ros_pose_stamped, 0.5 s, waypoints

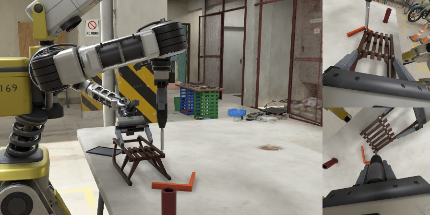R 404 -25 263, 1 0 -100, 34 94 0, 37. L 347 104 107, 3 -85 -52, -100 -3 0, 103. Base. Camera 22 -1134 447, 32 93 -16, 95 -32 0
right_pose: {position: {x: 0.4045, y: -0.0248, z: 0.2629}, orientation: {x: 0.175, y: 0.985, z: 0.002, w: 0.003}}
right_gripper: {position: 0.0370}
left_pose: {position: {x: 0.3472, y: 0.1041, z: 0.1068}, orientation: {x: 0.626, y: -0.607, z: 0.353, w: 0.340}}
left_gripper: {position: 0.1029}
base: {forward: 0.0000, left: 0.0000, turn_left: 0.000}

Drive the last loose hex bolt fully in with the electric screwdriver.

right_pose: {position: {x: 0.4047, y: -0.0247, z: 0.2639}, orientation: {x: 0.175, y: 0.985, z: 0.002, w: 0.002}}
right_gripper: {position: 0.0272}
left_pose: {position: {x: 0.3466, y: 0.1051, z: 0.1021}, orientation: {x: 0.628, y: -0.609, z: 0.349, w: 0.337}}
